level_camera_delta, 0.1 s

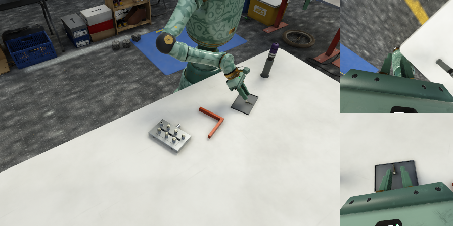R 379 850 895, 59 74 -34, -47 -3 -88, 24. L 785 644 1426, 0 100 1, -41 1 -91, 24. Base. Camera 911, 0 74 67, 100 0 0

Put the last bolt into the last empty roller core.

R512522506501501495500 L500500500
